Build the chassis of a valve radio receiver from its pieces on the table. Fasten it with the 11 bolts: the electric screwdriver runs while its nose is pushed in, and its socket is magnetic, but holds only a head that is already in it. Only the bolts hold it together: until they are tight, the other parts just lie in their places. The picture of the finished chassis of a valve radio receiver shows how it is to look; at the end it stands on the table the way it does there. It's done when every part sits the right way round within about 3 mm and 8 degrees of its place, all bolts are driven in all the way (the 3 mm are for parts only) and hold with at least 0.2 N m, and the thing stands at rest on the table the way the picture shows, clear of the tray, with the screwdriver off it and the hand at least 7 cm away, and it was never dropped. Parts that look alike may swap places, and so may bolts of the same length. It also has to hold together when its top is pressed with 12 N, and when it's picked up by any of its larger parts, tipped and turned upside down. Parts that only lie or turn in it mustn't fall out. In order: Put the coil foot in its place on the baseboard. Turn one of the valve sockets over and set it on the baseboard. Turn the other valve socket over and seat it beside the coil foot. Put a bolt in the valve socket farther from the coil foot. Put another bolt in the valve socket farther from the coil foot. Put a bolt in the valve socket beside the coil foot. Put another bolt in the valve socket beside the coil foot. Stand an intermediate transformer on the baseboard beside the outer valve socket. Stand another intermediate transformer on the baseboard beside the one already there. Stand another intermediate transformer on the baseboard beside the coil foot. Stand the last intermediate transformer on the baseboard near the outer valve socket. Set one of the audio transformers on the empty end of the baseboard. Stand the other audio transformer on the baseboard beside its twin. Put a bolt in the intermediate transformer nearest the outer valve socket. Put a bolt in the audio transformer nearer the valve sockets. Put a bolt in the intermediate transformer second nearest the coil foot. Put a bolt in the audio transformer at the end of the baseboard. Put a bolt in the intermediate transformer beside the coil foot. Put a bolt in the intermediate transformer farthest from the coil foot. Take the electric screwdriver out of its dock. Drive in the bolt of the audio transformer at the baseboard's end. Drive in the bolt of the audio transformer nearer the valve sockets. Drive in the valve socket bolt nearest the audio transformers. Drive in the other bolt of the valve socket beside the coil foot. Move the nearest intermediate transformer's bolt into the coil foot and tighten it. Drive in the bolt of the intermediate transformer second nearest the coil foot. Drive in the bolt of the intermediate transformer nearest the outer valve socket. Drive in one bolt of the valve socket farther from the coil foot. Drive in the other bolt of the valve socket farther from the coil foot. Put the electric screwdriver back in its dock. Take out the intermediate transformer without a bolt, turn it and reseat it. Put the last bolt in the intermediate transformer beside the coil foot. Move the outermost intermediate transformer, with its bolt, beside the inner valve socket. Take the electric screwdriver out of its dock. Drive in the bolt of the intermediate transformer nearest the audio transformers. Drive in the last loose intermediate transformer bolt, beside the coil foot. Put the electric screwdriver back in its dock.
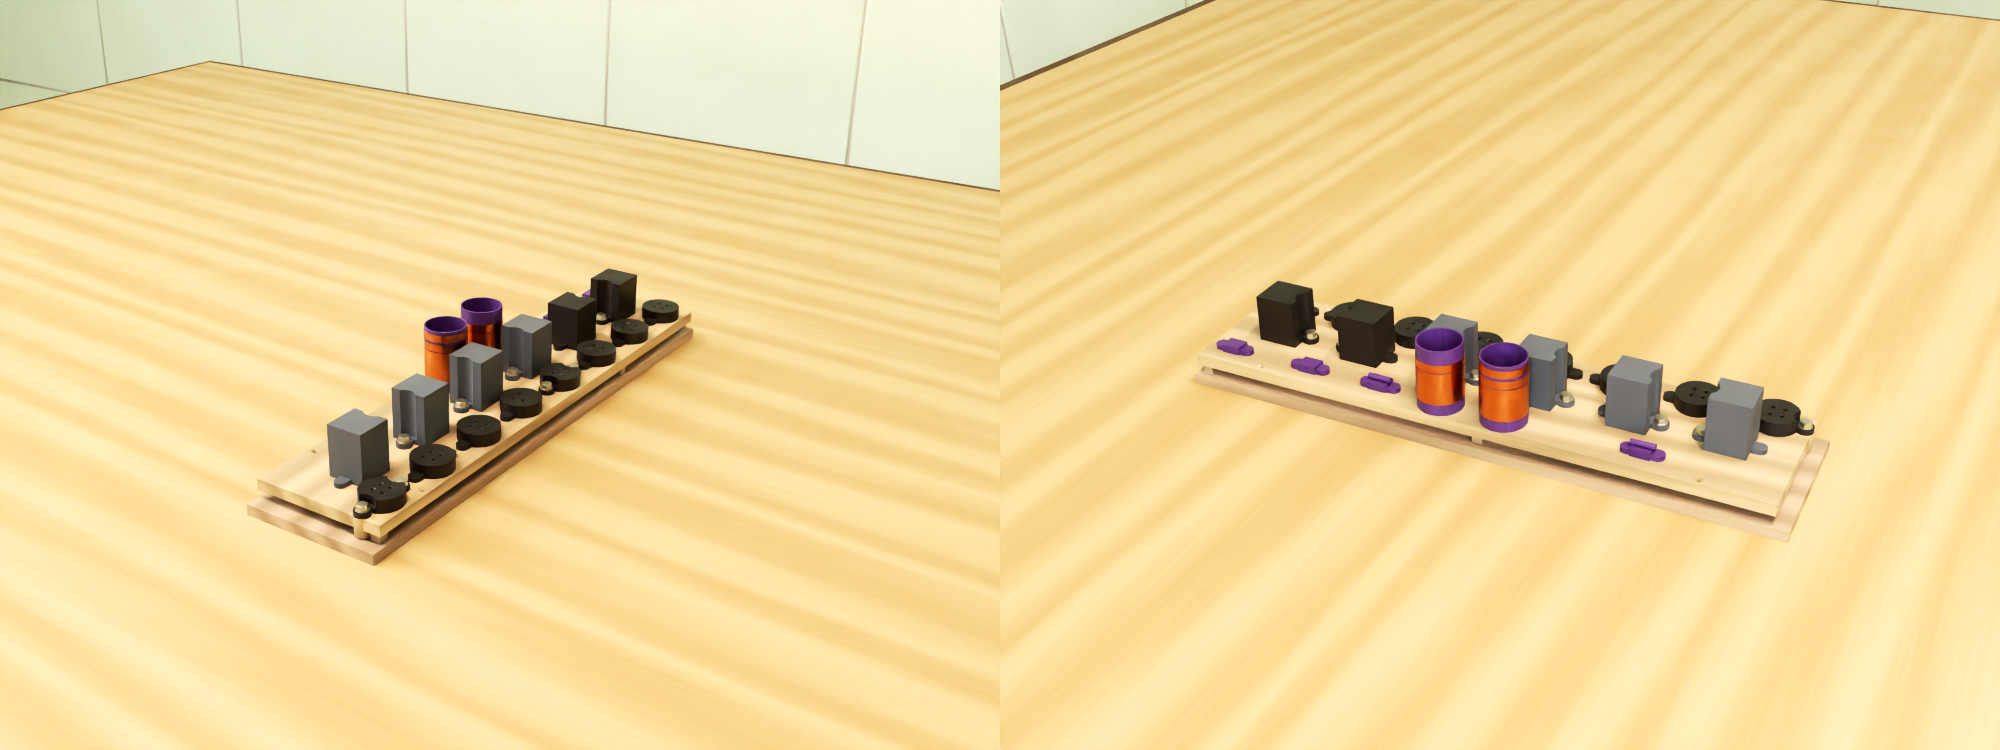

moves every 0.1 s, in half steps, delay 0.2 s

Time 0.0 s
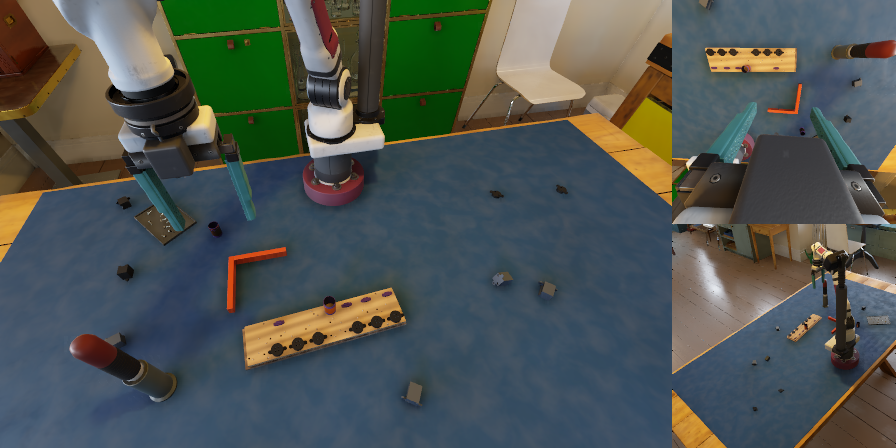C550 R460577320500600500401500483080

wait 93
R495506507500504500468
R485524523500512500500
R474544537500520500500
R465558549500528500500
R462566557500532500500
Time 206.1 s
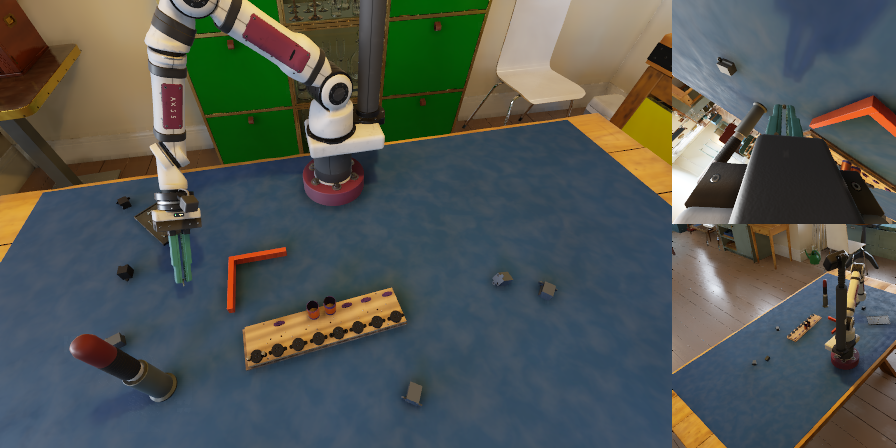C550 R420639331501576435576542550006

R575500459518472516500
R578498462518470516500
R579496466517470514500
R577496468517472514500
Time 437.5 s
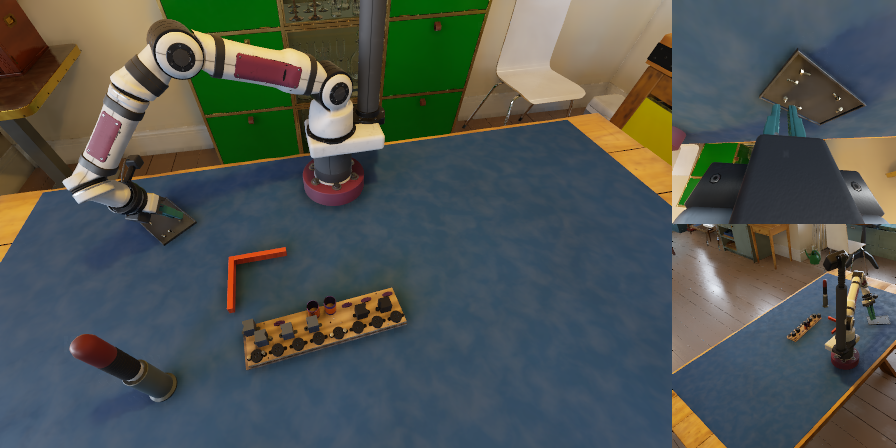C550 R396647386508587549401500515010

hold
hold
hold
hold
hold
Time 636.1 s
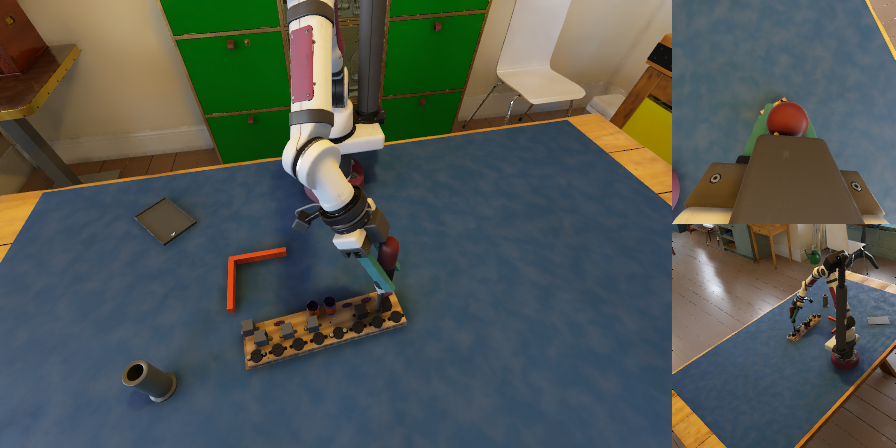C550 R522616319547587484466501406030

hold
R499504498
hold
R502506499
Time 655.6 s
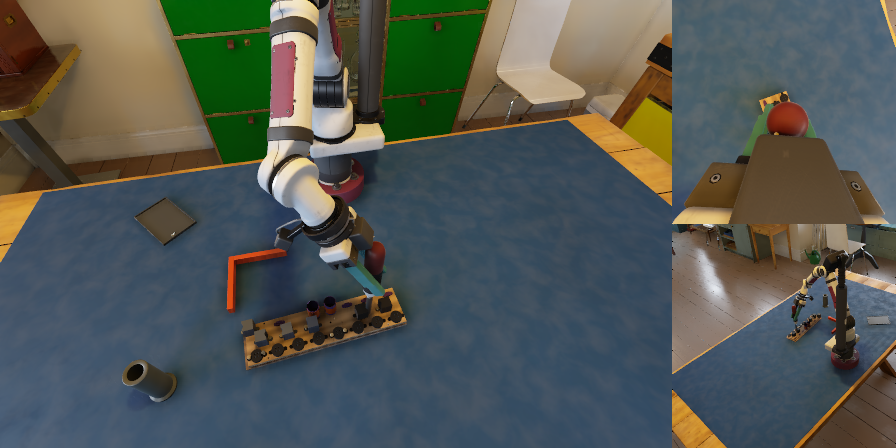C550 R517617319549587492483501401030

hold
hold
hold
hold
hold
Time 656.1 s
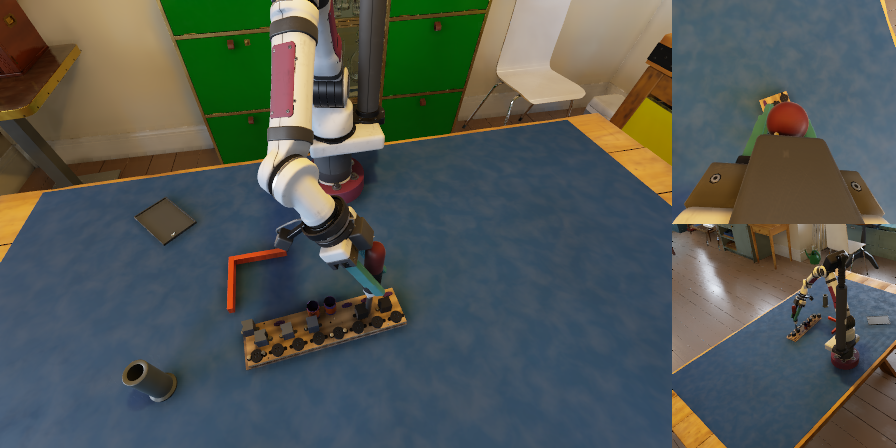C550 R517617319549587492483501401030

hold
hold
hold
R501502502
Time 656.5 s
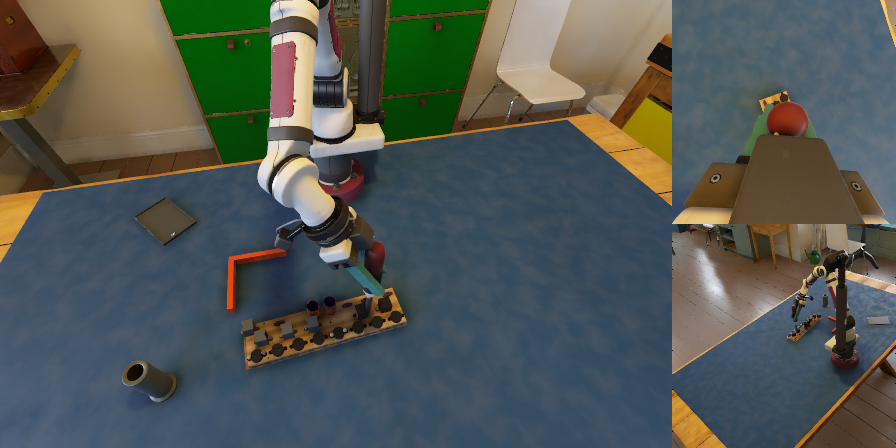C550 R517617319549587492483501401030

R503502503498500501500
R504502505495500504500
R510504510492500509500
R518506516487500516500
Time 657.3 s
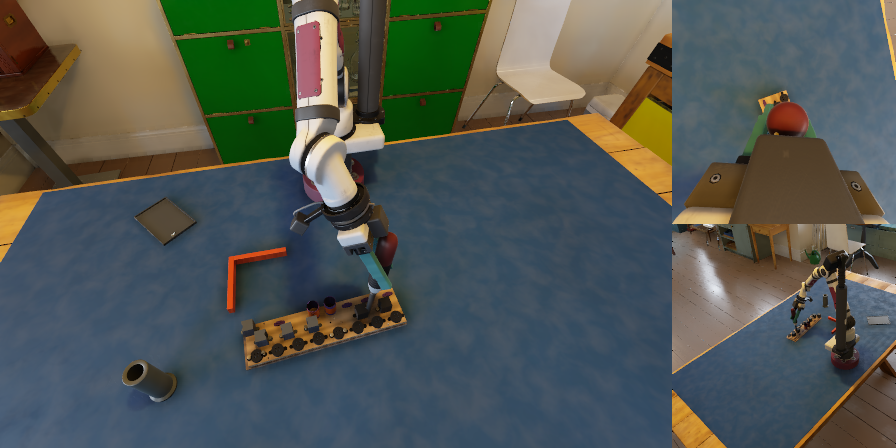C550 R522618323536591481484486402030

R518510516487498516500
R513504510492498509500
hold
R503496500
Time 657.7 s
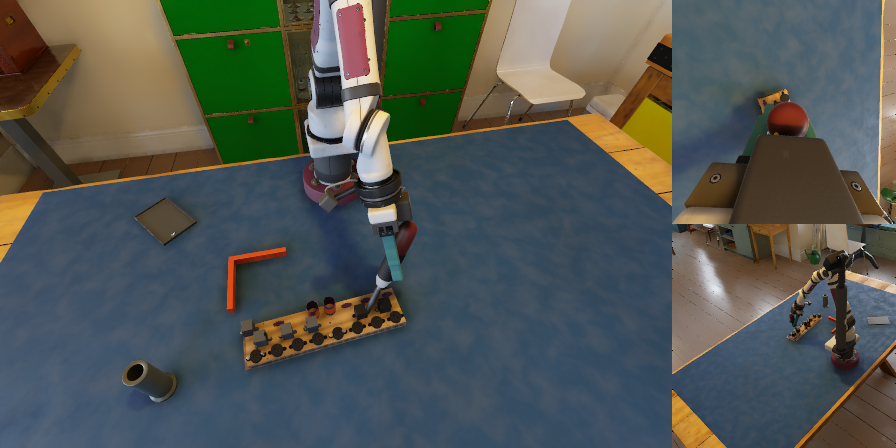C550 R526620326523592469487472405030

R503492500
R504486502
R505470503
R504452505
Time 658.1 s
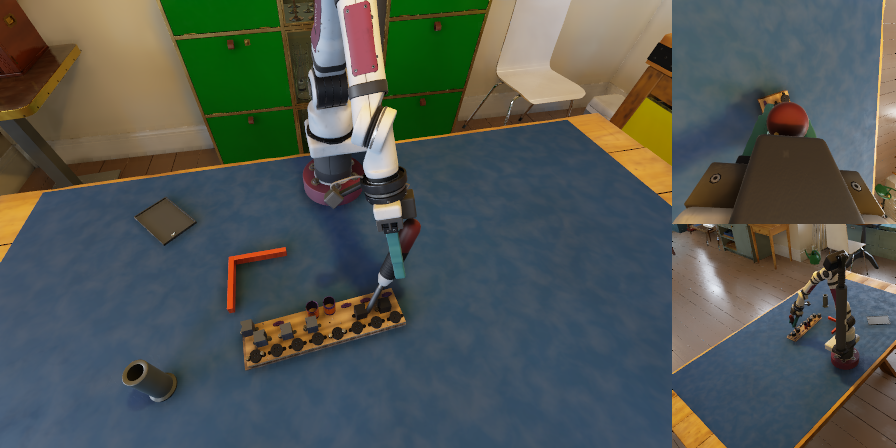C550 R527619327522592469488471405030

R493438498505500493500
R479436487511500488500
R459452469514500483500
R443472456518500478500
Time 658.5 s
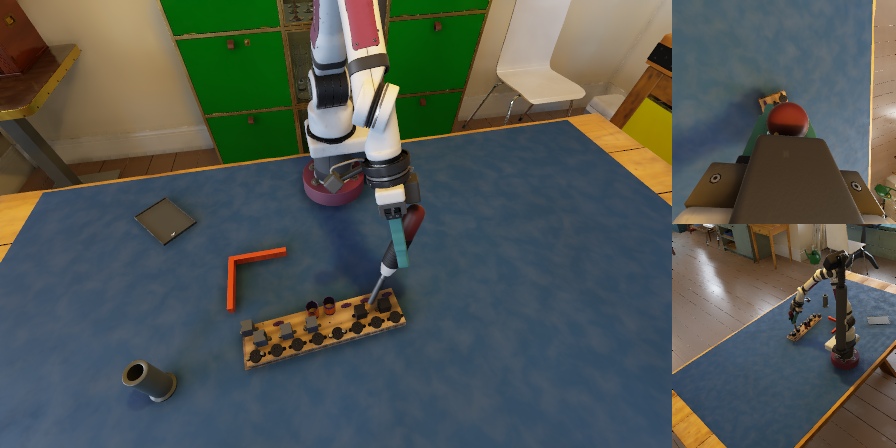C550 R526608327525592471487474404030

R437492451519502476500
R435504453518502478500
R439520457516500479500
R448534462514500483500
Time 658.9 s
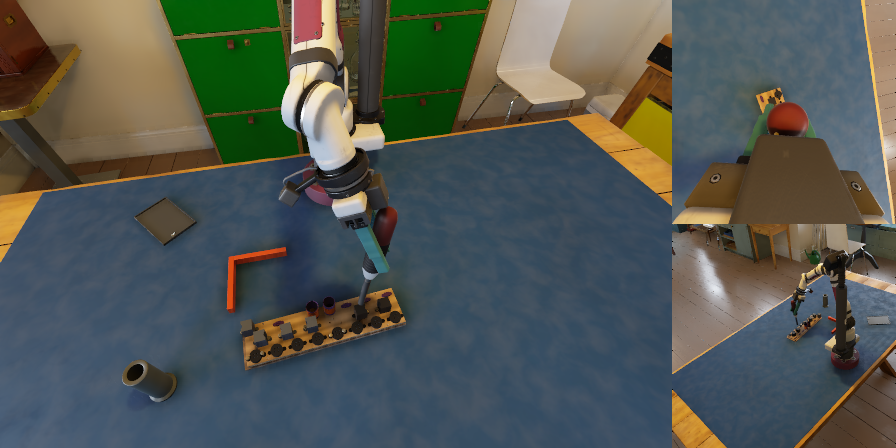C550 R516603319539591483484488402030

R470540476508502491500
R488536492
R497522500
hold
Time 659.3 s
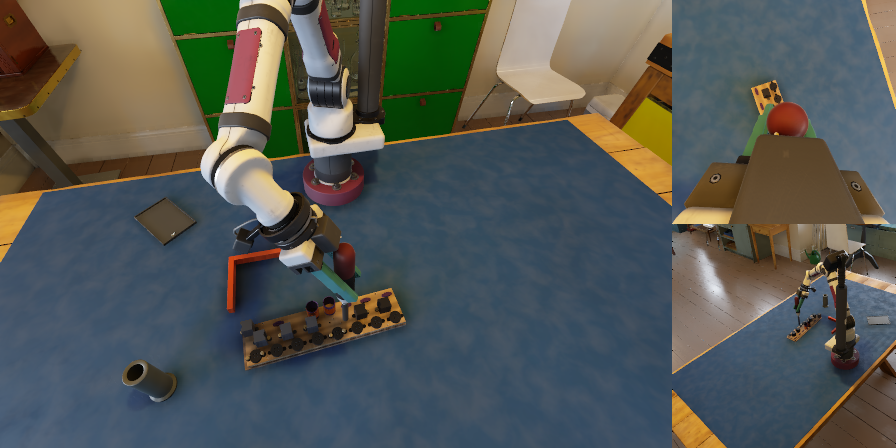C550 R505610312550586492483501401030

hold
hold
hold
hold
hold
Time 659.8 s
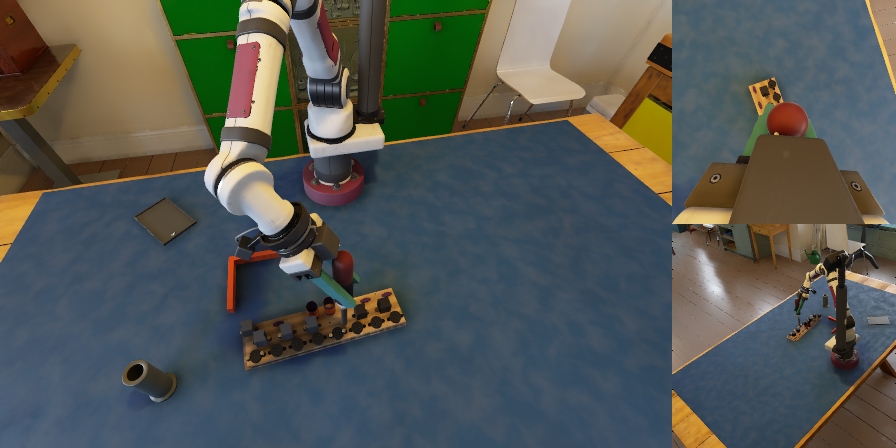C550 R505612312550586491483500402030

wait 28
R500500497
R501500494
R501502492
R500502490
R501502492
R501502494
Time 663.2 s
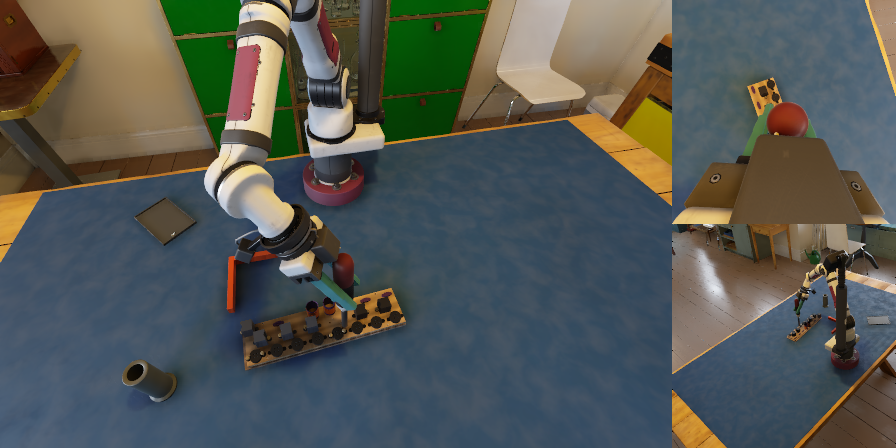C550 R505613311550586492483500401030

R500502497
R499502498
R500504500
R504504502
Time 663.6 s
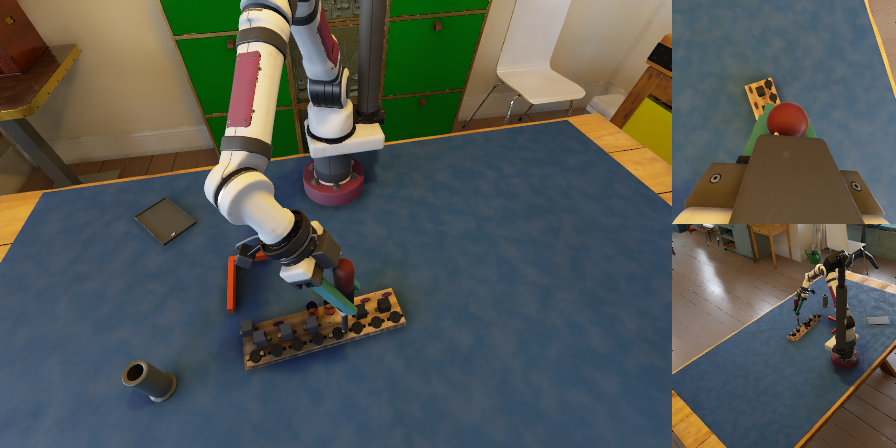C550 R506614309550586492483500401030

R504504502
R501502502
R498502501
R497502500
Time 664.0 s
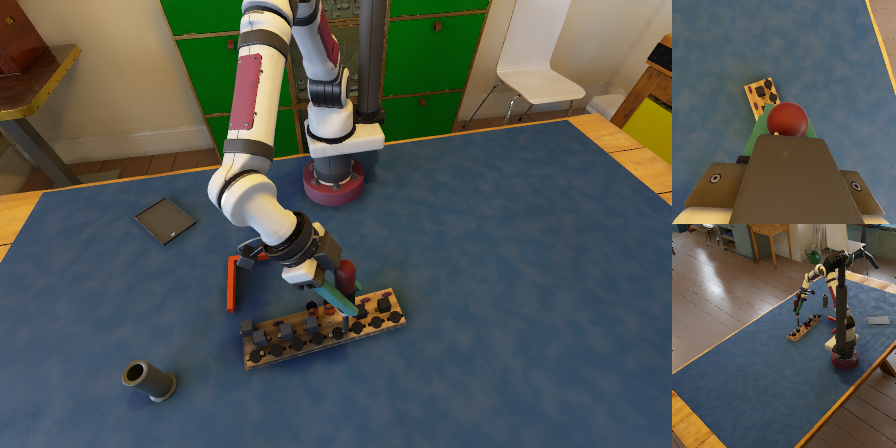C550 R506614309549586491483500402030

R497502497
R500502497
R504500499
R506500501
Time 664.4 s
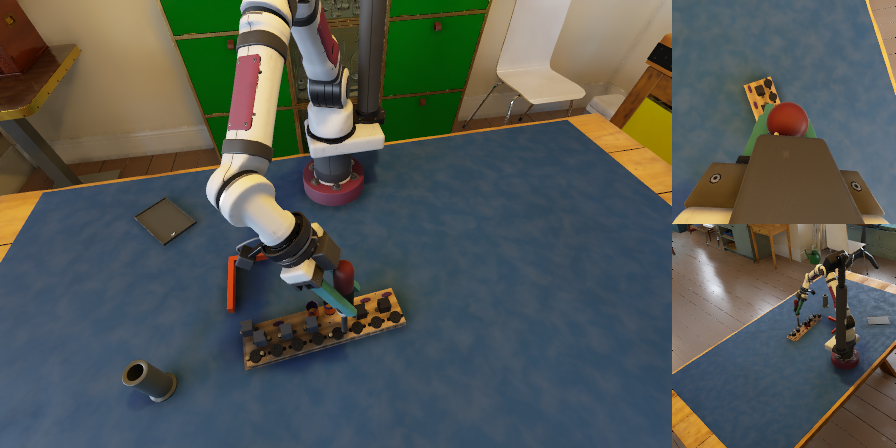C550 R505615309549586491483500402030

R503500503
R500498503
R497496500
hold
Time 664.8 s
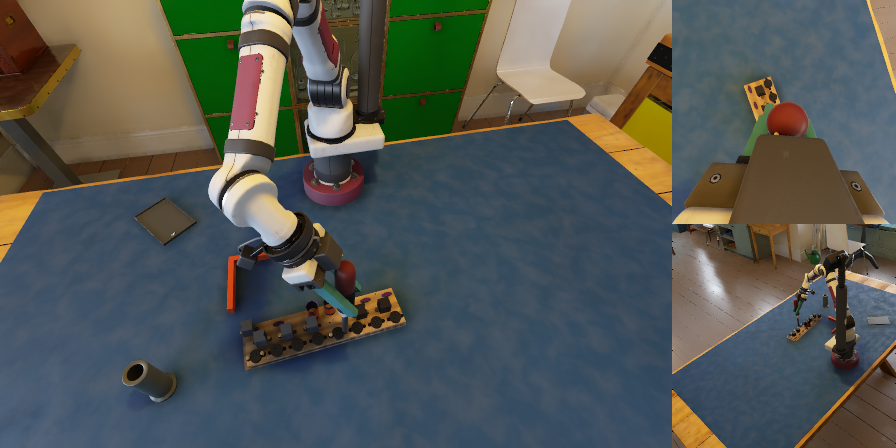C550 R506614309549587492483500402030

R497500500
R500504500
R500506500
hold
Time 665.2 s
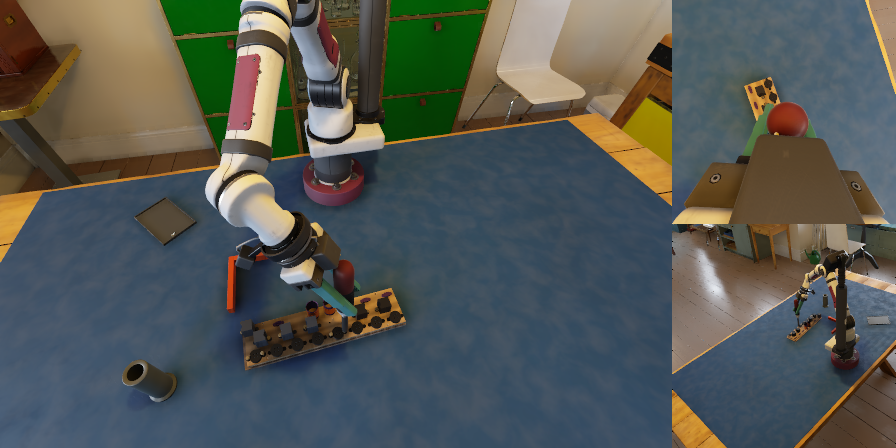C550 R505614309550586491483500402030

R501506502
hold
R503506500
R501506502
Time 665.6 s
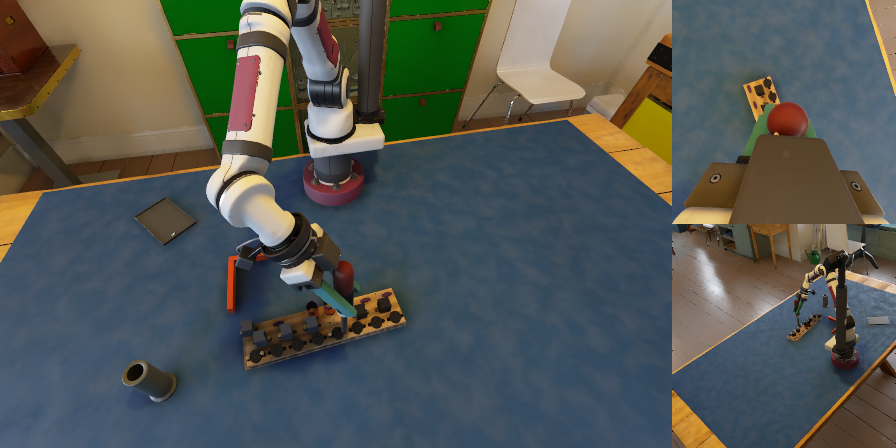C550 R505615309550586491483500402030

hold
hold
hold
hold
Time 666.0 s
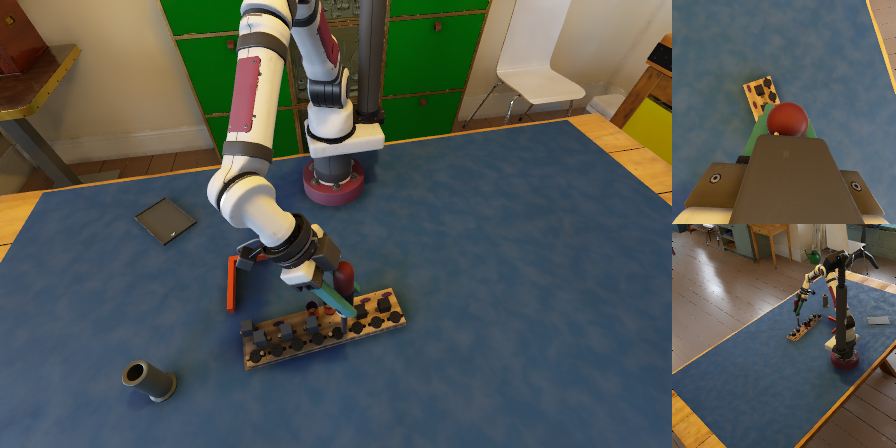C550 R505615309550586491483500402030

R503506500
hold
R501506502
R501506502
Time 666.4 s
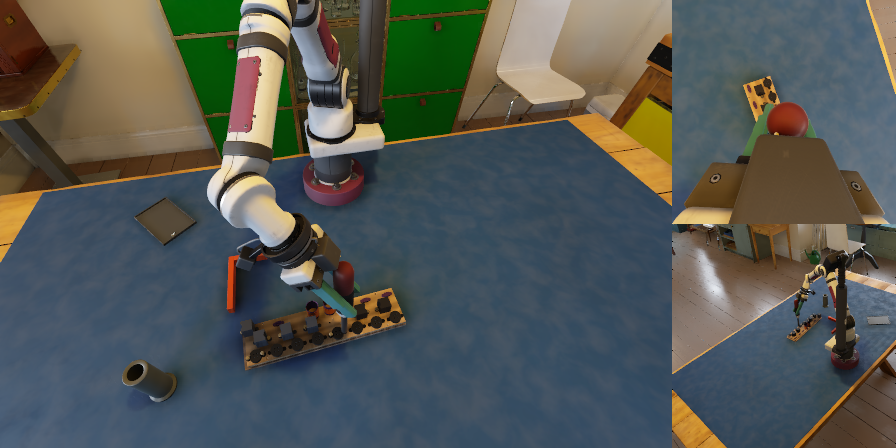C550 R505615309549586491483500402030

hold
hold
R501508502
hold
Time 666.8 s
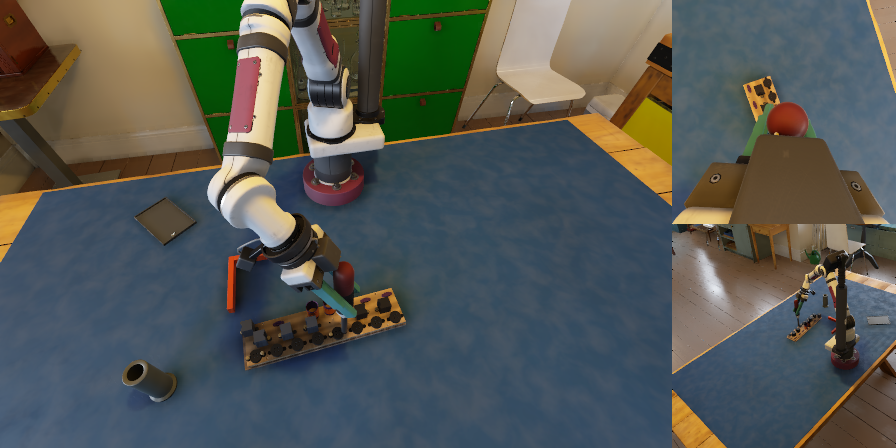C550 R505615309549586491483500402030

hold
hold
R501508502
hold
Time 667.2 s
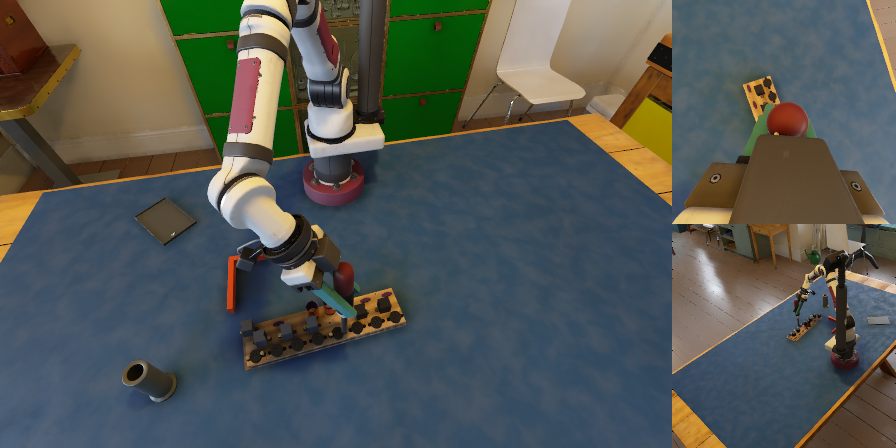C550 R505616309549586491483500402030

hold
hold
hold
hold
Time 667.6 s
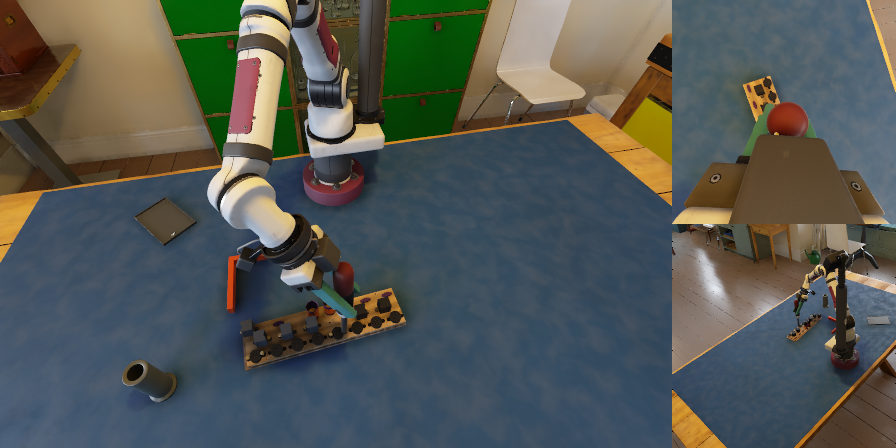C550 R505616309550586491483500402030

R501510502
hold
R500498500500500500500
hold
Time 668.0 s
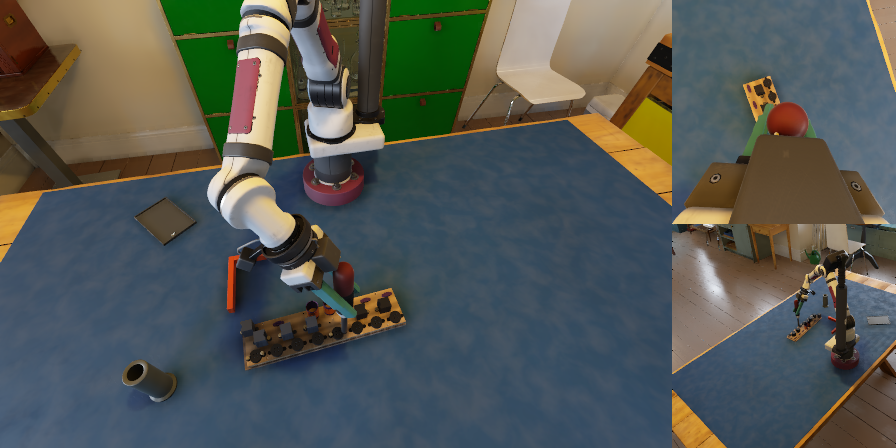C550 R505616309550586491483500402030

hold
hold
hold
hold
